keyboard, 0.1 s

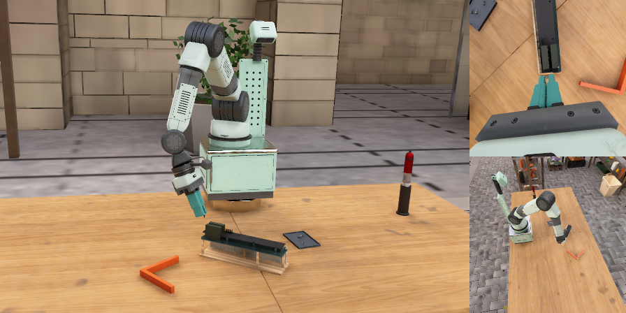R -86 566 1445, 38 91 -15, -35 -1 -94, 6. Camera 693, 1 26 97, 100 -3 0

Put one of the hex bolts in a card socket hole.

> a1 f6 s2 e1 x6
